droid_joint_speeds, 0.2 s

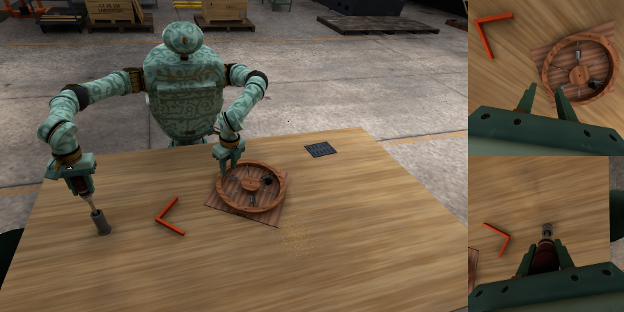R joints 119 39 -96 50 -122 115 -27, 667 -389 997, 10 1 -99, 0 -100 -1, 35. L joints 125 6 -115 52 -94 105 -147, 642 84 973, 0 2 -100, -43 90 2, 37. Torso joints 210. Base. Camera 1281 -108 1631, -71 23 -66, 26 96 6

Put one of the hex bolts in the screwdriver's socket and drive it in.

[0.27, -0.18, -0.14, -0.32, -0.02, 0.29, -0.31, 0.78, 0.00, -0.01, 0.00, -0.01, 0.00, 0.00, -0.01, 0.66, 0.000, 0.000, 0.000, 0.00]
